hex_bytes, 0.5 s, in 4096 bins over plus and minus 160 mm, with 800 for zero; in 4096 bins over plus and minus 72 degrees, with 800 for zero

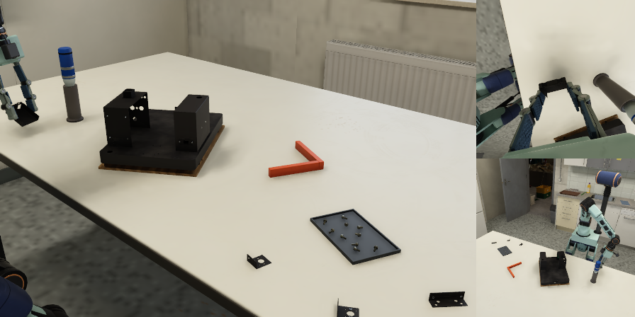R -576 443 1277, 23 97 -11, 44 -1 90, 55. Base. Camera 514, 0 42 91, 100 0 0

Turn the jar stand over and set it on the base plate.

7A480E7D77FBAA476AAC1800800800
